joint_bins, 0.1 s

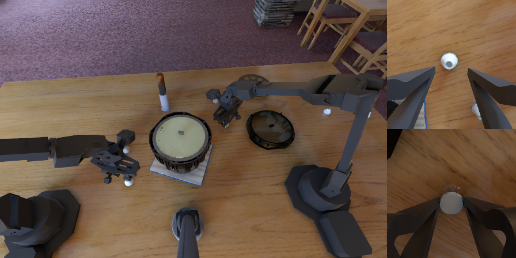R joints 39 22 99 0 59 0, 389 -203 24, 0 0 -100, -64 77 0, 31. L joints 66 -4 130 0 54 43, 175 212 52, -1 0 -100, 37 93 0, 46. Head -6 54. Camera -87 -8 659, 59 -6 -81, -10 -99 0

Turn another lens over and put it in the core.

128 128 128 128 128 128 113 128 129 128 128 127 127 177 128 128
